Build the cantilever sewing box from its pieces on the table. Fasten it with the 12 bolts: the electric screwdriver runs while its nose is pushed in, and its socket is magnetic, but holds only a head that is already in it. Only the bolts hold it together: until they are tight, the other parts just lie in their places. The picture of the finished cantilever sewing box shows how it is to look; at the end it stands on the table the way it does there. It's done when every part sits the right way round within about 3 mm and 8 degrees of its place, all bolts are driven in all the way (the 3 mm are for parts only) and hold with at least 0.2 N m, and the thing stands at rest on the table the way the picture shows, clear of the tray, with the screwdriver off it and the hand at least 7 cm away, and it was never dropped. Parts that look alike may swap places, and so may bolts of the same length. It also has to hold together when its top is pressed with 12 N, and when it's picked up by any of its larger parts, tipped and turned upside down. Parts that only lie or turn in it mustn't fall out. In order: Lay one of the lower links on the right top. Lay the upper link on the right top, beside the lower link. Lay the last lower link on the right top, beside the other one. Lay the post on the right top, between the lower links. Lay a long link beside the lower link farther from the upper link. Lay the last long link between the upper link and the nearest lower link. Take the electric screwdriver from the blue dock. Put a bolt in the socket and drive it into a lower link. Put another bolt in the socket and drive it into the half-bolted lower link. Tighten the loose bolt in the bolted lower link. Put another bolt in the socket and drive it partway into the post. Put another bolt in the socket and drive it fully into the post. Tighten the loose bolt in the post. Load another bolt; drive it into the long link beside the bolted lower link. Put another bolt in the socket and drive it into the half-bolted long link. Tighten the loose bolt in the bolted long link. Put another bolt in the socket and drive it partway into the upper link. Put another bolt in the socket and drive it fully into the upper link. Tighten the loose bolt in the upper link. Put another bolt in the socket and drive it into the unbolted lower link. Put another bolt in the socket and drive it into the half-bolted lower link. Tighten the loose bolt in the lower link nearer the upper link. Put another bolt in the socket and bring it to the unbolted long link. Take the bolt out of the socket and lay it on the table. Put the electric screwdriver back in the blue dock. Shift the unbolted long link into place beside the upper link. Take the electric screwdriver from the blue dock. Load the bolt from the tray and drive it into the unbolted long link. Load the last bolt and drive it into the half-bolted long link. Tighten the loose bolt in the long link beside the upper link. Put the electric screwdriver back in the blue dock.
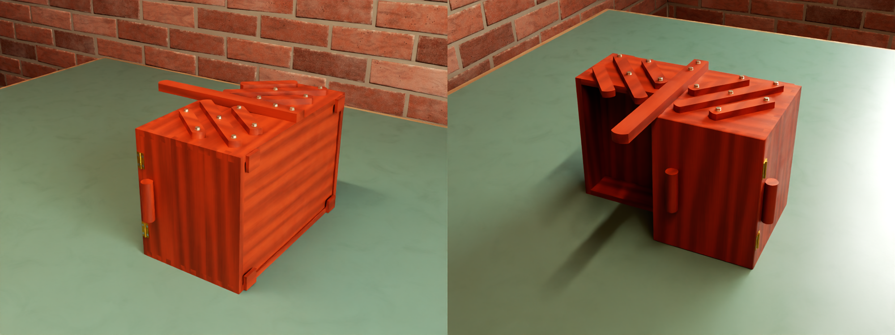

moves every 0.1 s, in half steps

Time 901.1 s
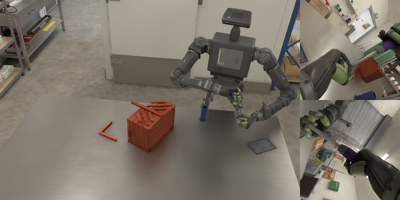C537 R631760593540514409592490539000t536563603i520536570m505535570r491531565l479538554e547774684 L633801610402503520520494598000t519460606i519447608m506455563r490457556l478459551e740800676

Lt500505500i499496500
Rr499511487 Lt500504500
Li500497500m500501504r500502504l500500502
Li500498500m500502507r500501503l500501503
Lt499501500m500502508r500502507l501502506
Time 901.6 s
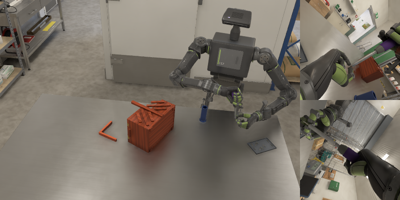C537 R631760593540514409592491539000t536563603i520536570m505535570r491531565l479538554e547774684 L633801610402503520520494598000t519464606i519442608m506457568r490458559l478459553e740800676

Lm500500506r500500504l501502505
Lm500500502r500500504l500500503
Lm500500502r500500502l500500502
Lm500500502r500500502l500500502
L501498502
Rl500499500 L503498500r500500501
